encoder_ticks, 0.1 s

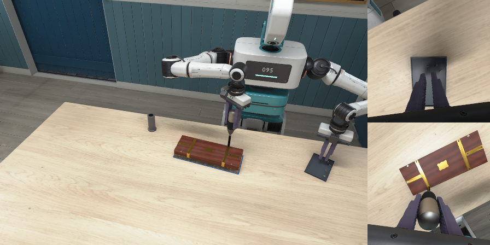R joints 102 38 -83 117 -75 98 121, 368 -127 186, -1 1 -100, -65 -76 0, 37. L joints 41 71 -44 129 -102 98 -145, 336 311 44, 0 0 -100, 28 96 0, 13. Torso joints 277. Base. Camera 1331 -130 938, -76 -17 -62, -22 97 0
3205,2483,1105,3378,1195,3165,3421,37,2511,2861,1553,3519,893,3160,393,13,277,0,0,2048

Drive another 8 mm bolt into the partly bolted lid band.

3199,2484,1101,3380,1189,3161,3420,0,2511,2861,1553,3518,892,3160,393,13,278,0,0,2048
